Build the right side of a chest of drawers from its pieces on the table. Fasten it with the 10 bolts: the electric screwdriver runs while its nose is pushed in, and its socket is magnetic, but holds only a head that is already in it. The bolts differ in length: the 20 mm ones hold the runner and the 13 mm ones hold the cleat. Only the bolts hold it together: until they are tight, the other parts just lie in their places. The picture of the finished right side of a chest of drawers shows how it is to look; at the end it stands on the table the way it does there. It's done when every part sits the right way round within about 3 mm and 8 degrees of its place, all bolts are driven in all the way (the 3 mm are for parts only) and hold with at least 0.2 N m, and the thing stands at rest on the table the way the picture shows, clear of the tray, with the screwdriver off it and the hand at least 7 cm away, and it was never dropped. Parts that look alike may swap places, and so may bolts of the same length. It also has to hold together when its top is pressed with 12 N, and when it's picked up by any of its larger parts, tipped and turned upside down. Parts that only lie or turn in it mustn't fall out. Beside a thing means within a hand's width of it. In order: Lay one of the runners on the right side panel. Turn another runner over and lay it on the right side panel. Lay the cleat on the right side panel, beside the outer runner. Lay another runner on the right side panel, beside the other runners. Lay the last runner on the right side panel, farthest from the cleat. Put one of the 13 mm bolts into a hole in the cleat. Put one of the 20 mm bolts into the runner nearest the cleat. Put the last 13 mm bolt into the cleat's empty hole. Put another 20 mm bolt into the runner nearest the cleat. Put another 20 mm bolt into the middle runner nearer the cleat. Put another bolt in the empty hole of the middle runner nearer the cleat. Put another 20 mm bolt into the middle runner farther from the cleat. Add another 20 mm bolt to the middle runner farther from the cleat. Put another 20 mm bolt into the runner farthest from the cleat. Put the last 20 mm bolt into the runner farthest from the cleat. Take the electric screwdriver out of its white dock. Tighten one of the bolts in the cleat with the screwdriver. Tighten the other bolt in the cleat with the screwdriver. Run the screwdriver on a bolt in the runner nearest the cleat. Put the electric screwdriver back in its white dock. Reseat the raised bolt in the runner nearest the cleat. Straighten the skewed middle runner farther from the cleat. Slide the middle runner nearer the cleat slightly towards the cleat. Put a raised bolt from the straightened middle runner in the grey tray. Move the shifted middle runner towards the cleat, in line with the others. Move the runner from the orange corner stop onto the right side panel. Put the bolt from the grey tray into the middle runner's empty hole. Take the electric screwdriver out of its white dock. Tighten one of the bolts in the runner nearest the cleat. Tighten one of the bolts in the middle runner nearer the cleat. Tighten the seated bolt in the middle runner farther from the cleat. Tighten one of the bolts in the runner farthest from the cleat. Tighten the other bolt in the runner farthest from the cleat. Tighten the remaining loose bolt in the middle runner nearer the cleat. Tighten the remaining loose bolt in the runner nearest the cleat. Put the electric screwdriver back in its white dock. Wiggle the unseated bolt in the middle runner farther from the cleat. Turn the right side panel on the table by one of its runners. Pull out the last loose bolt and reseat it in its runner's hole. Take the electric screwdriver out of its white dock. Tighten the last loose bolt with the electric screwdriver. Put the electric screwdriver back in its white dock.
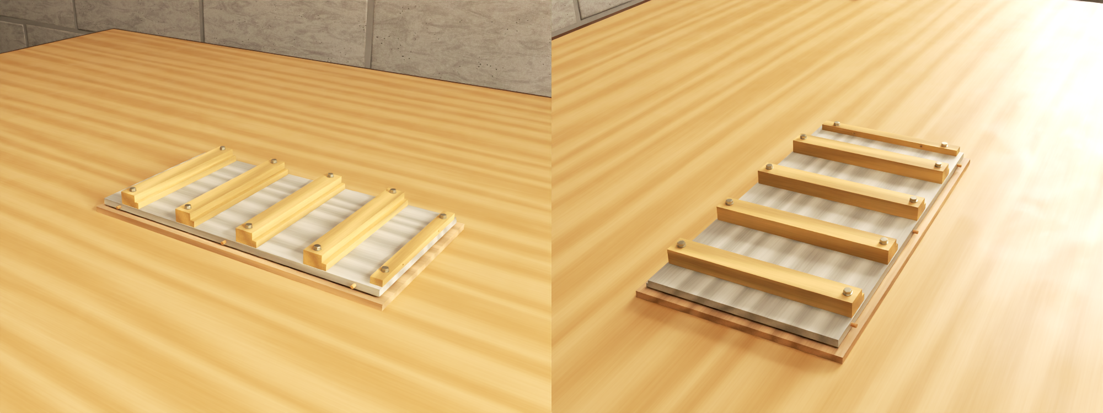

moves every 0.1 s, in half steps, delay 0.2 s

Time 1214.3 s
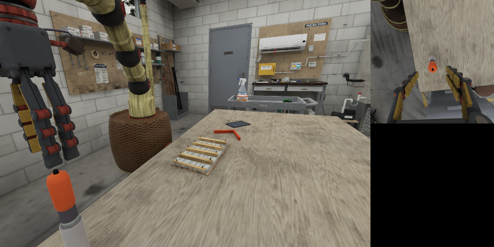C517 R439532315501600499588499452080e433448420

R501526503500500500478
R503536503
R502542505500500500486
R500546504
R499546504
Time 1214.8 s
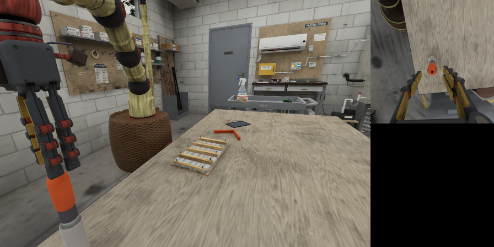C517 R440538315501600499588499452058e434450418

R499544504
R499540504
R499534504
R497526503
R497518503
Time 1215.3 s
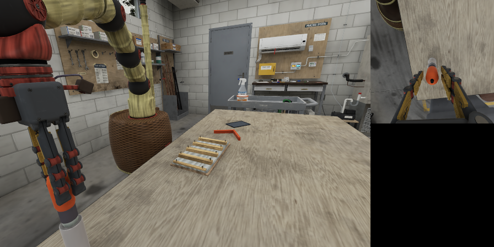C517 R440552315501600499588499452052e434453416

R499510502
hold
R499498502
R499496504498500499460
R499496504498500499460
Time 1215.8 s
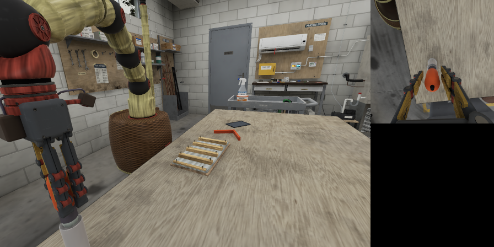C517 R440556315501600499588499452052e434455415

R499494504500500500460
hold
R499498502500500500460
R499496502500500500461
hold
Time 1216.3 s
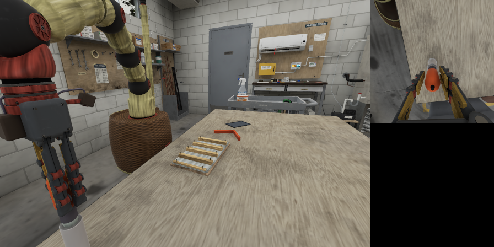C517 R440556315501600499588499452039e434454415

hold
hold
hold
hold
hold
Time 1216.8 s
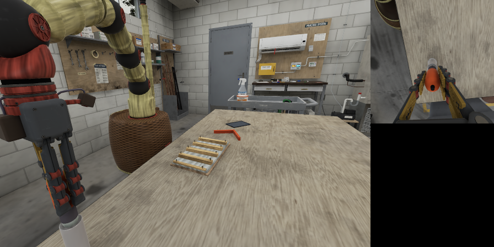C517 R440556315501600499588499452034e434455415

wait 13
R501492503
R501488503
R500476504
R500462504498500499500
R499446504
R497438503
R497430503
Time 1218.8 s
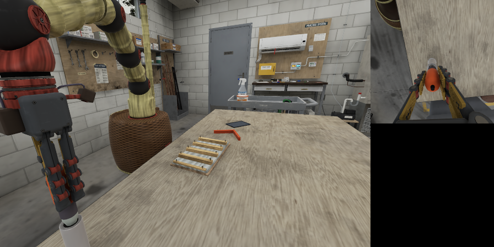C517 R440553315500600499588499452034e434453416

R499422504
R502418505
R505420508
R511432521
R519442539
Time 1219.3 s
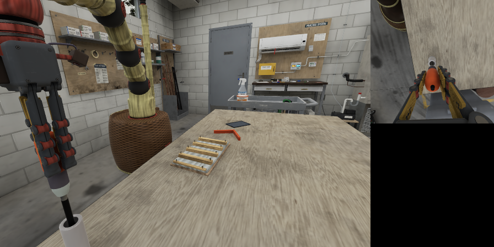C517 R440533316501600499588499452034e434447421

R530462563
R536480580
R541496588
R543504594
R545510594
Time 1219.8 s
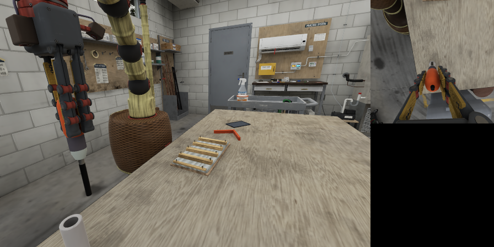C517 R446524328500600498588499452034e436436431

R545512594
R545512596
R545510596
R545510596
R543510594
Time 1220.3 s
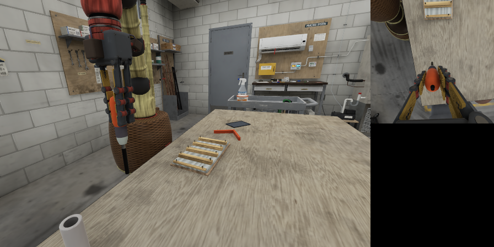C517 R459528352500600498588499452034e440423450

R543514594
R545516594e510476547
R545516596
R543514594
R539520588
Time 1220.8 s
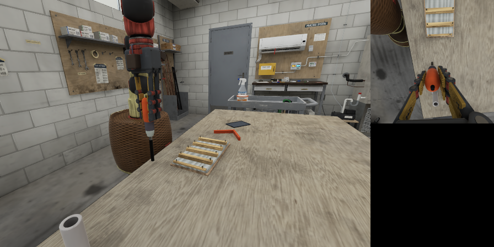C517 R472533380500600498588499452034e442414469

R537522578
R529528565
R523534552
R518534537
R513532528
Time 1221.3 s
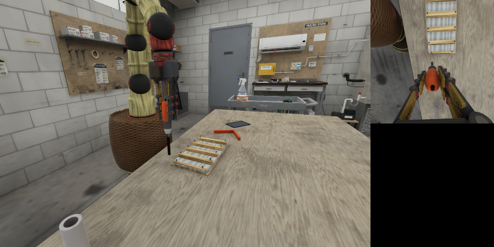C517 R481540399500600498588499452034e443413477

R507522520
R503512514
R501502509
R500498504
hold
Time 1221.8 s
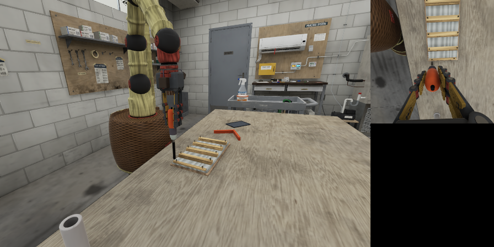C517 R485548405500600499588499452034e445414477

hold
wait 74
R500496506
R501498509
R502500511
R503500514
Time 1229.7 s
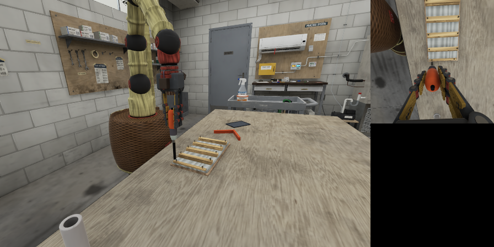C517 R485549405500600499588499452034e445414477

R503500514
R500500511501500498500
R500500506
R499498502
R500498500
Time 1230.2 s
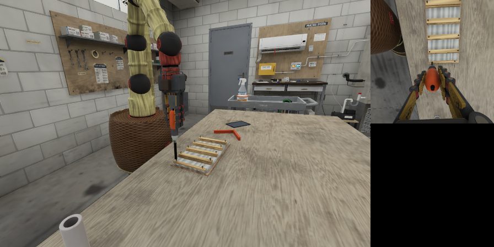C517 R486550408501600499588499452034e445414478

R499500502
R497500503
R497498503
R497498501
hold
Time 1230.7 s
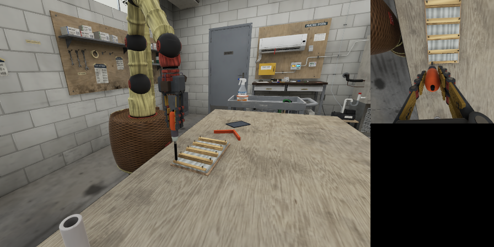C517 R486551408501600499588498452034e446414477

R499498504
hold
R499500504
hold
R499502502
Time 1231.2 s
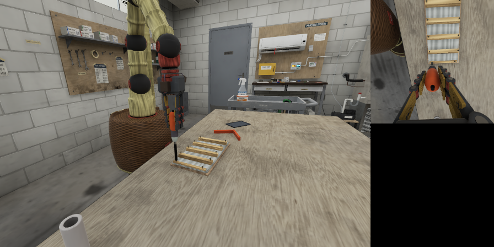C517 R486551408502600499588498452034e446414477

hold
hold
R499504504
hold
hold
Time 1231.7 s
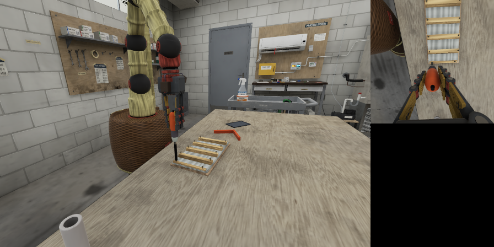C517 R486552408501600499588498452034e446414477

hold
hold
R499504504
hold
hold
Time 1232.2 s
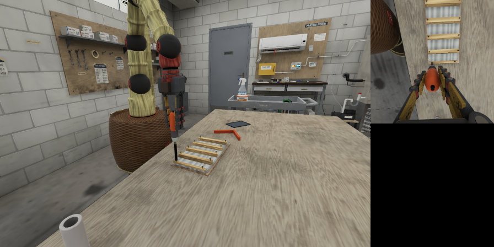C517 R486552408501600499588498452034e446414477

hold
hold
hold
hold
hold
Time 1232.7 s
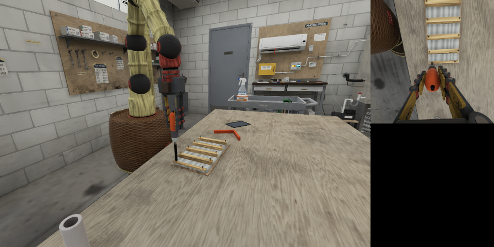C517 R486552408501600499588498452034e446414476

hold
hold
hold
hold
hold
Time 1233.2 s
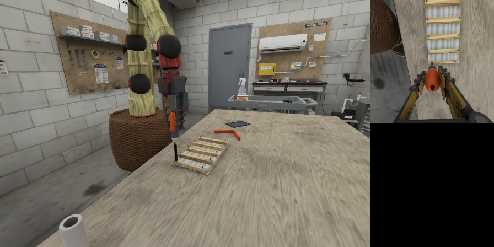C517 R486552408501600499588498452034e446414476

hold
hold
hold
hold
hold
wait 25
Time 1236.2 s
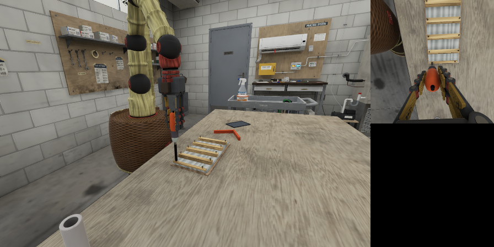C517 R486552408501600499588498452034e446414476

hold
hold
hold
hold
hold
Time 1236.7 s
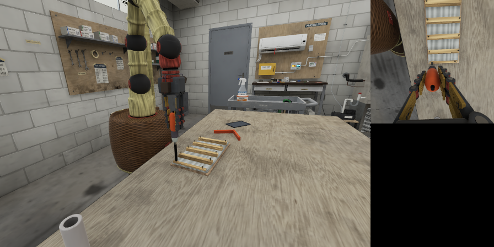C517 R486552408501600499588498452034e446414476

hold
hold
hold
hold
hold
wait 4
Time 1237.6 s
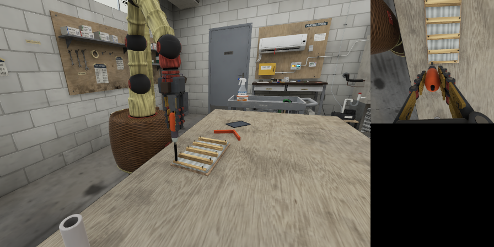C517 R486552408501600499588498452034e446414476

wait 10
R499504504
hold
R499504504
hold
hold
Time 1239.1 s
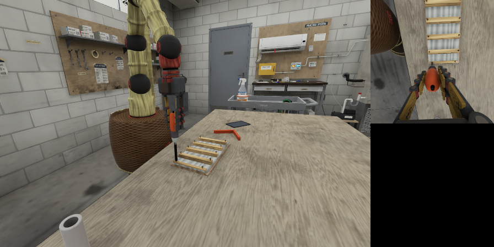C517 R486552408501600499588498452034e446414476

R499504504
hold
R497504503
R497504503
hold
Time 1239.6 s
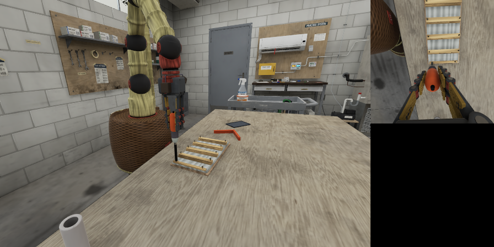C517 R486552408501600499588499452034e446414476

hold
R497504503
hold
hold
R499504504
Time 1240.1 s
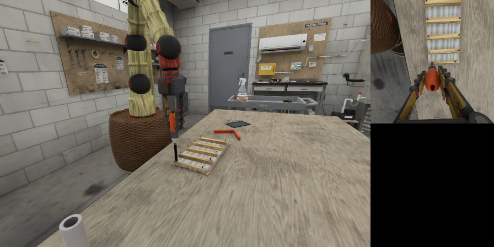C517 R486553408501600499588498452034e446414476

hold
hold
hold
R497504503
R499506504
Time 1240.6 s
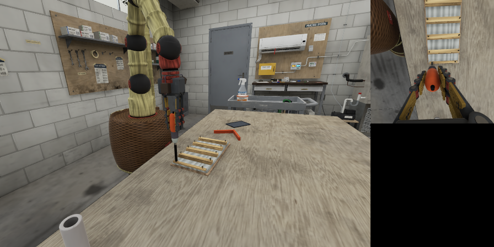C517 R486553408501600499588498452034e446415476

hold
hold
hold
hold
hold
